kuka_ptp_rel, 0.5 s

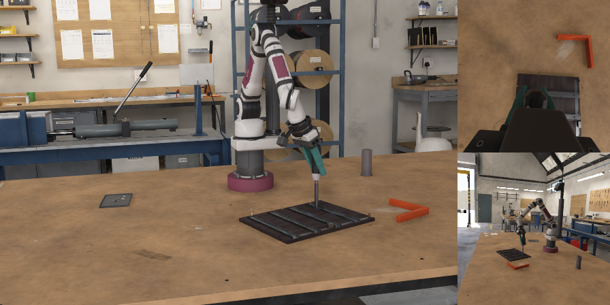R joints -5 29 110 15 61 -143, 344 133 125, -14 41 -90, 94 33 0, 27. Camera 1698 -378 447, -97 17 -18, 18 98 -3

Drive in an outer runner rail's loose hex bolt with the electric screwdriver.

PTP_REL {A1 0.00, A2 0.13, A3 0.04, A4 0.13, A5 -0.17, A6 -0.07}
GRIP(0.2)
